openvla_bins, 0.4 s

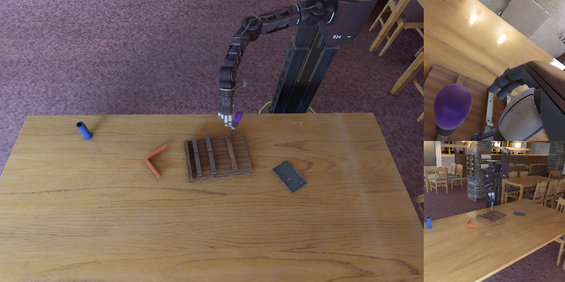R 80 -103 1201, 8 54 84, -14 84 -53, 55, tips 13 5 105, 20 74 106, 5 73 106, -8 34 55, -18 33 50. Base. Camera 1180, 2 -52 -85

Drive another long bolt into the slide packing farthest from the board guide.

132 127 128 127 123 131 177 128 128 128 128 128 128 128 128 128 128 128 128 128 128 128 128 128 128
